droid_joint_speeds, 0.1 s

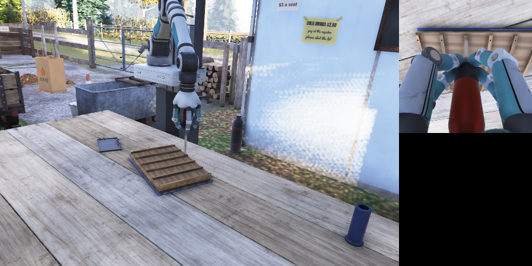R joints -57 49 78 1 54 40, 402 538 917, -2 -1 -100, 96 29 -2, 20, tips 0 -19 145, 18 -6 145, 11 15 145, -10 14 145, -16 -6 146. Torso joints 716. Base. Camera 1209 1268 1293, -73 -59 -34, -65 76 5

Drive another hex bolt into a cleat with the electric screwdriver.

[-0.01, 0.02, -0.02, 0.00, 0.00, 0.01, 0.96, 0.000, 0.000, 0.000, 0.000, 0.000, 0.000, 0.000, 0.000, 0.000, 0.000, 0.000, 0.000, 0.000, 0.000, 0.000, 0.000, 0.000, 0.000, 0.00]
